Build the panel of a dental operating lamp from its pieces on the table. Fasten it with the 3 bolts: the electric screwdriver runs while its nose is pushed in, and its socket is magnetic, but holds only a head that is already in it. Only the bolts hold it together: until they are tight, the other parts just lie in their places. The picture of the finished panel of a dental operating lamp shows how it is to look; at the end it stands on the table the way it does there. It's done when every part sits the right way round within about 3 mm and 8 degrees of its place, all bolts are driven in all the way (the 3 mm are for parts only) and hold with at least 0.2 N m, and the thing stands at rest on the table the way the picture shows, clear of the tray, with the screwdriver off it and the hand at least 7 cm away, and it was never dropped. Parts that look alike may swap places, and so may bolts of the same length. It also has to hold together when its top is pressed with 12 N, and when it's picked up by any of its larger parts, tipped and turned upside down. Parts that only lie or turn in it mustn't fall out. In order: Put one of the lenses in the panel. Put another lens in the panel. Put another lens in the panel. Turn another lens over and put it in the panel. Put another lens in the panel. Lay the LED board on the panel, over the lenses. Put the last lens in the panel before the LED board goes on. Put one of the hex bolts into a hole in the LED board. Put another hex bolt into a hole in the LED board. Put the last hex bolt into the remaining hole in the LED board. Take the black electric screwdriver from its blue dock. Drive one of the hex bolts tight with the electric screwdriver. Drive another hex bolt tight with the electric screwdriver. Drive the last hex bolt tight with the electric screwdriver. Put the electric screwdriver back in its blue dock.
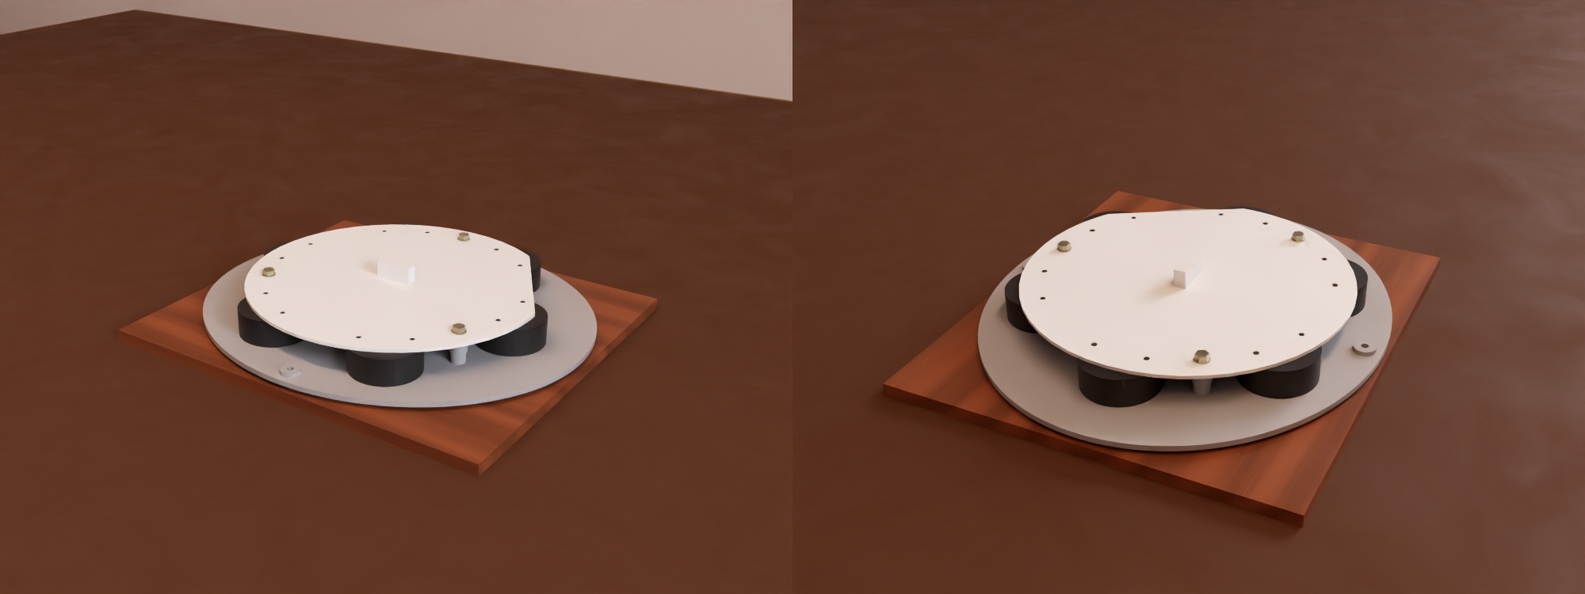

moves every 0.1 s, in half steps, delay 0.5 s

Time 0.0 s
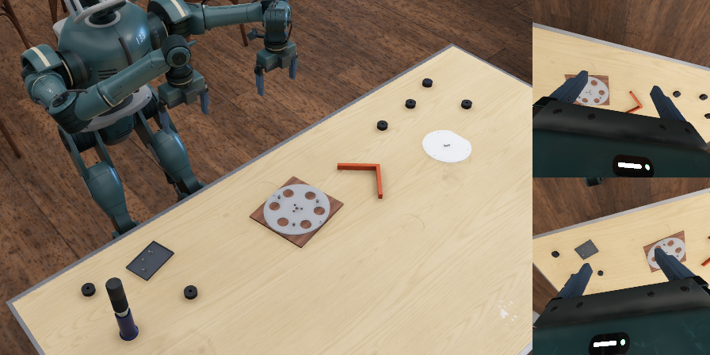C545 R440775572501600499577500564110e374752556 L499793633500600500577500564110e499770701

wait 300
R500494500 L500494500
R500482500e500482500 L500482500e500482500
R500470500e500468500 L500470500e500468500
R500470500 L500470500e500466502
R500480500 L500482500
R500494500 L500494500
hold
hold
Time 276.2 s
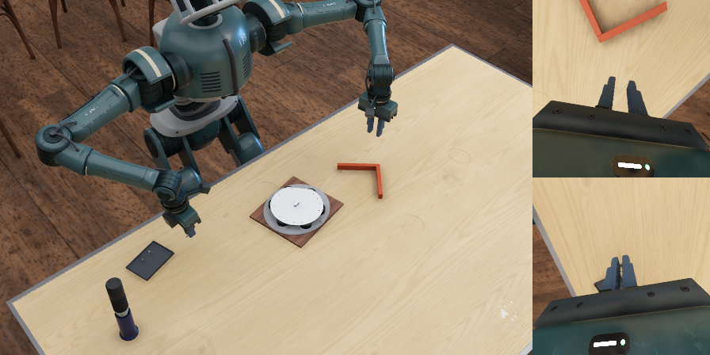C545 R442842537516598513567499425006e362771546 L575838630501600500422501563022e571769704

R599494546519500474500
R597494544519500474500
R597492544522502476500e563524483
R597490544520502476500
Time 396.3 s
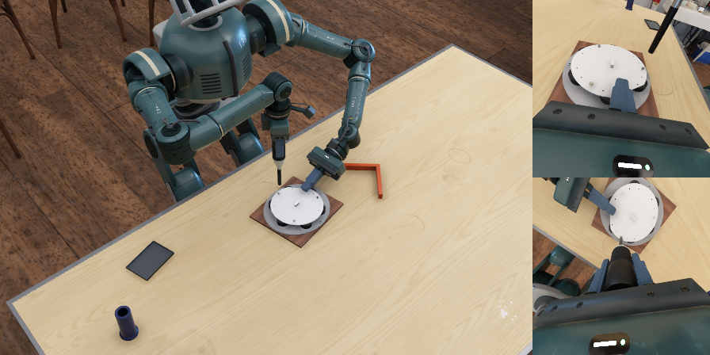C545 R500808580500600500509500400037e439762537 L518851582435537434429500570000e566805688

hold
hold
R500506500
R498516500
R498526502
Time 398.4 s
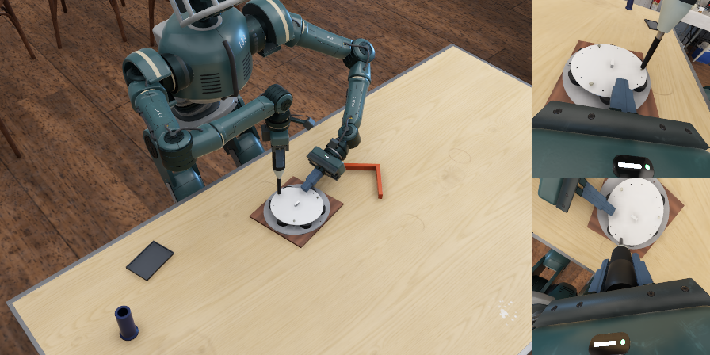C545 R500818580499600499509499400037e439767537 L518851582435537434429500570000e566805688

hold
hold
hold
hold
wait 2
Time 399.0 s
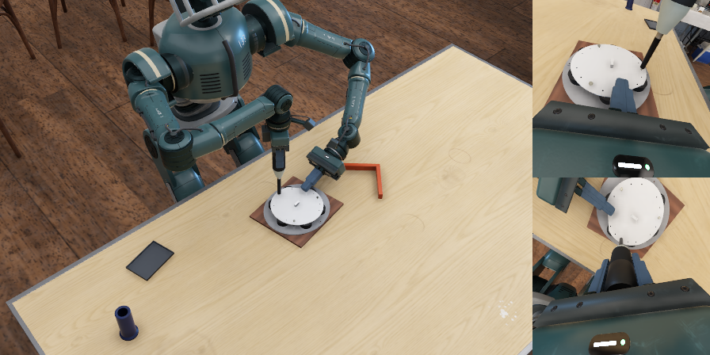C545 R500818580499600499509499400037e439768537 L518851582435537434429500570000e566805688

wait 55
R502522498
hold
hold
hold
hold
hold
hold
hold
hold
hold
hold
hold
hold
hold
hold
hold
hold
R500524500
hold
hold
R502524498
hold
hold
hold
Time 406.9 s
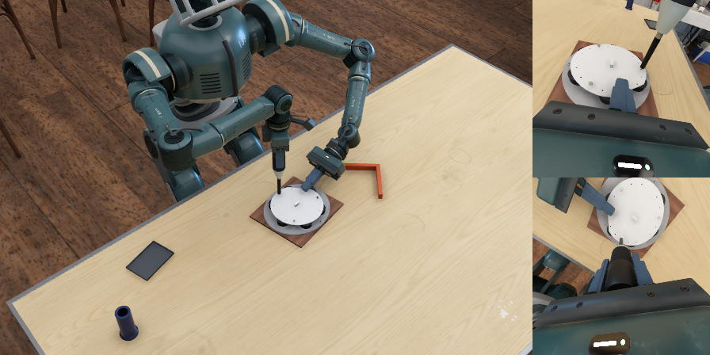C545 R500818580499600499509499400037e439768537 L518851582435537434429500570000e566805688

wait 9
R502526498
hold
hold
hold
hold
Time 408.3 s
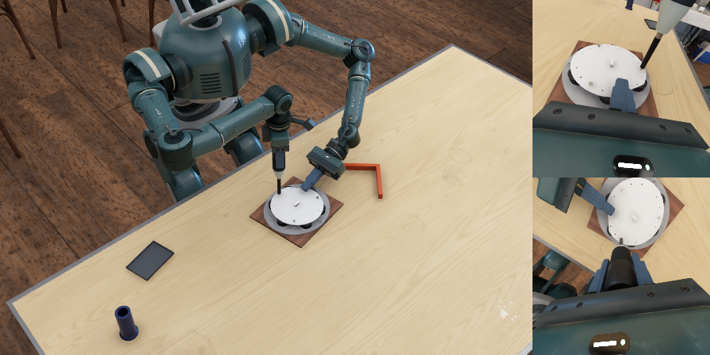C545 R500818580499600499509499400037e439768537 L518851582435537434429500570000e566805688

hold
hold
hold
hold
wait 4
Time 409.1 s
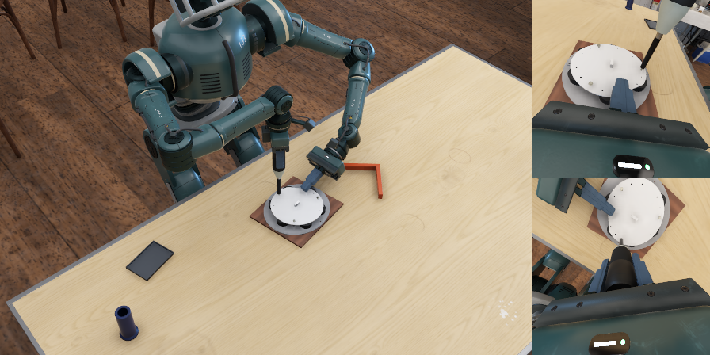C545 R500818580499600500509500400037e439768537 L518851582435537434429500570000e566805688

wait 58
R500520498
R500516500
R502512500
R502506500
R500500498
R500496500
R500494500
R500492500
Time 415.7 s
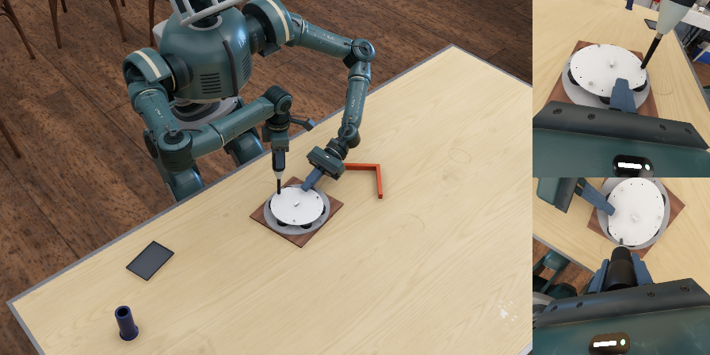C545 R500818580499600500509500400037e439768537 L518851582435537434429500570000e566805689

R502486498
R502486498
R502488500
R500492500
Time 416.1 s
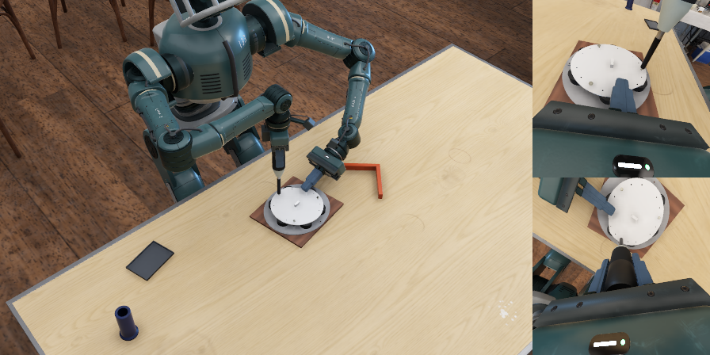C545 R500817580500600500509500400037e439767537 L518851582435537434429500570000e566805689

hold
hold
hold
hold
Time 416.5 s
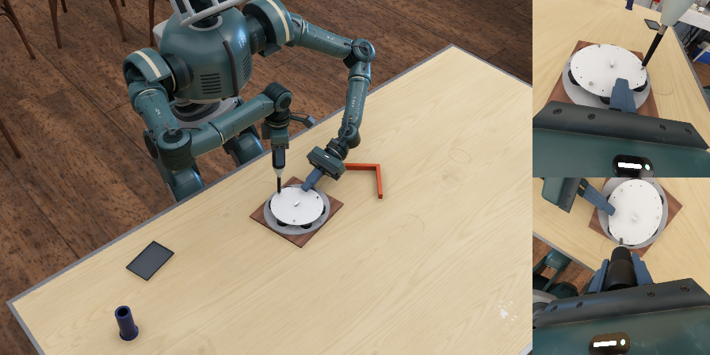C545 R500816580500600500509500400037e439766537 L518851582435537434429500570000e566805689

hold
hold
hold
hold
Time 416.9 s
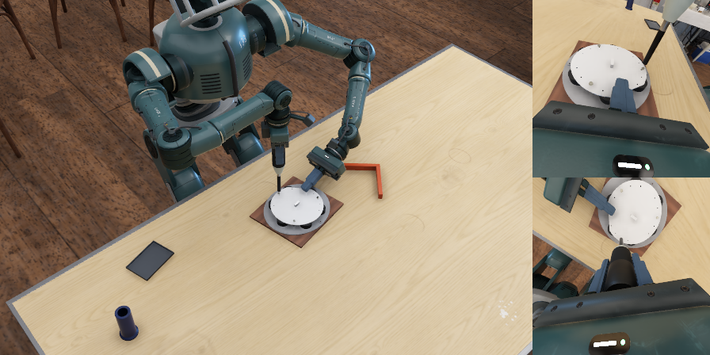C545 R500815580500600500509500400037e439766537 L518851582435537434429500570000e566805689

hold
hold
hold
hold
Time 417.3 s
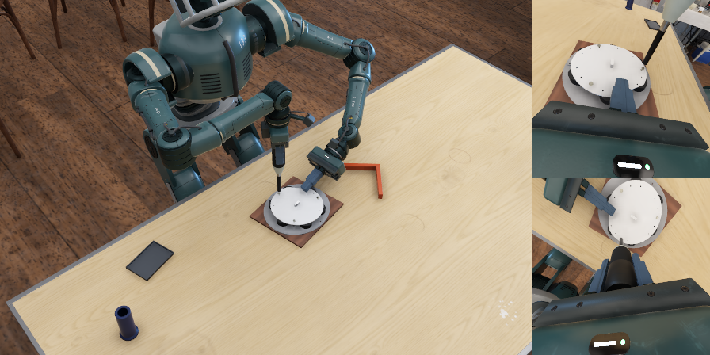C545 R500815580500600500509500400037e439766537 L518851582435537434429500570000e566805688

hold
hold
hold
hold
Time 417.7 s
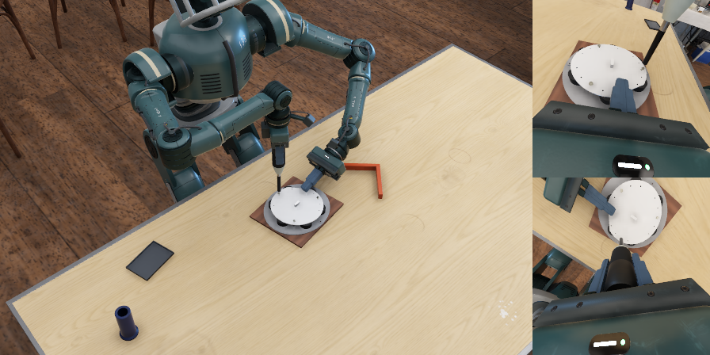C545 R500815580500600500509500400037e439766537 L518851582435537434429500570000e566805688

hold
hold
hold
hold
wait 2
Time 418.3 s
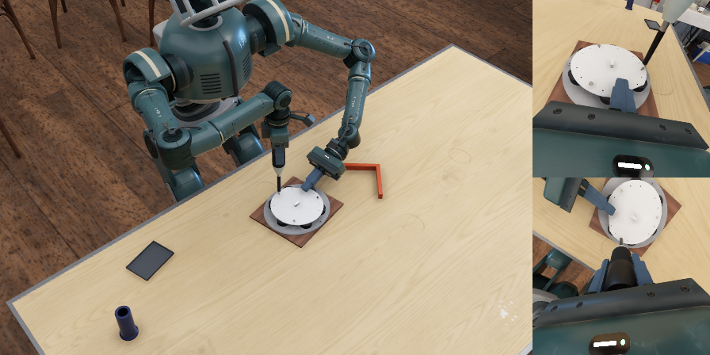C545 R500815580500600500509500400037e439766537 L518851582435537434429500570000e566805688

hold
hold
hold
hold
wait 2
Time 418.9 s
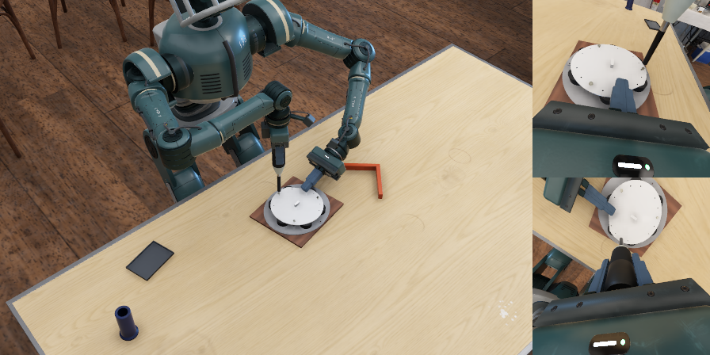C545 R500815580500600500509500400037e439766537 L518851582435537434429500570000e566805689

hold
hold
hold
hold
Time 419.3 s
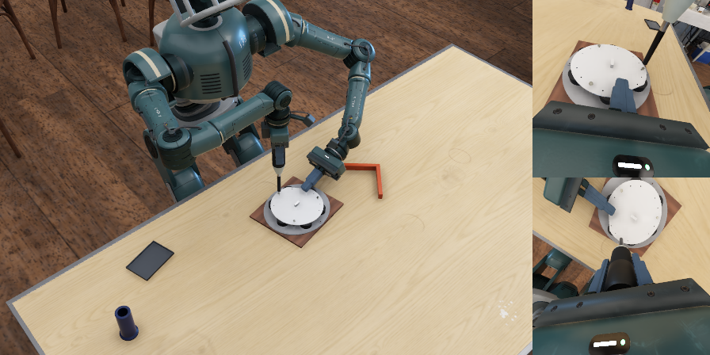C545 R500815580500600500509500400037e439766537 L518851582435537434429500570000e566805689

hold
hold
hold
hold
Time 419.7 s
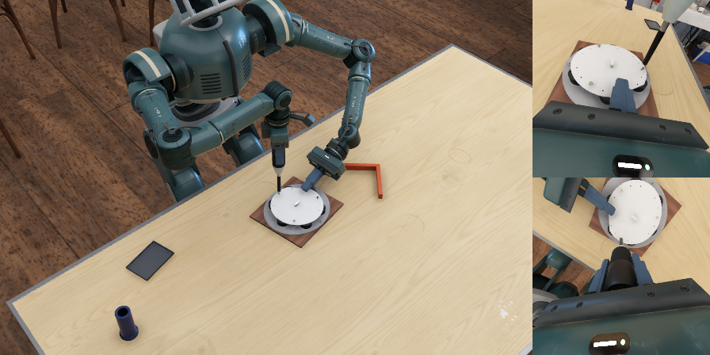C545 R500815580500600500509500400037e439766537 L518851582435537434429500570000e566805689

hold
hold
hold
hold
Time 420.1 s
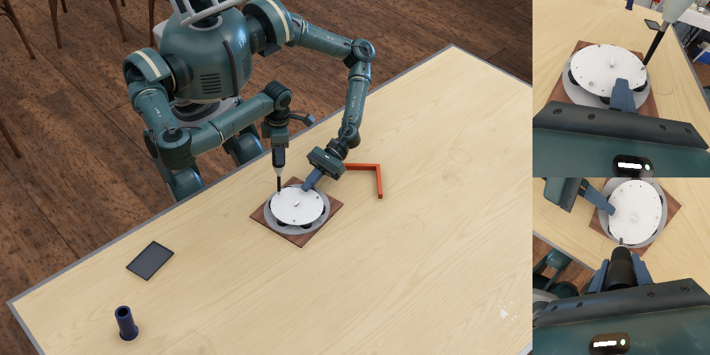C545 R500815580500600500509500400037e439766537 L518851582435537434429500570000e566805689

hold
hold
hold
hold
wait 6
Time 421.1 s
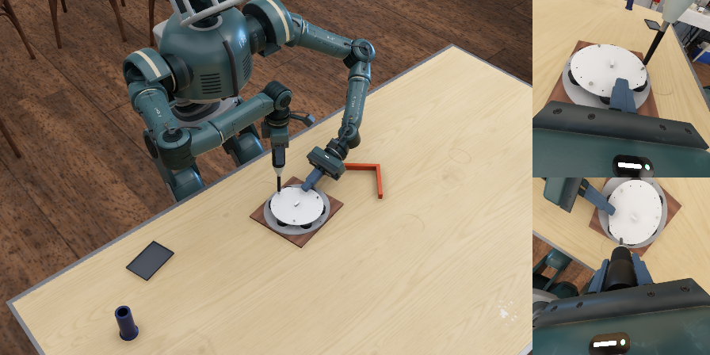C545 R500815580500600500509500400037e439766537 L518851582435537434429500570000e566805689

hold
hold
hold
hold
